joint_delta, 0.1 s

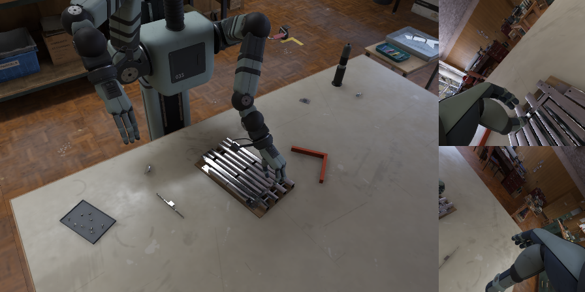R joints 170 -11 -52 103 -53 -35 1, 446 -343 376, 0 0 -100, 100 0 0, 81, tips 13 -10 103, 18 89 104, 3 89 105, -11 90 102. L joints 125 -12 31 90 40 5 21, 590 37 71, 10 1 -99, -98 -19 -10, 24, tips 12 -20 104, 19 -56 106, 5 -57 105, -8 -34 55. Torso joints 630. Base. Camera 1088 -501 939, -58 39 -71, 55 84 1

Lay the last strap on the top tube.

R499500500500500500500500 L518505506504502485495498t500498500i500500500m500500500r500500500 B500500500
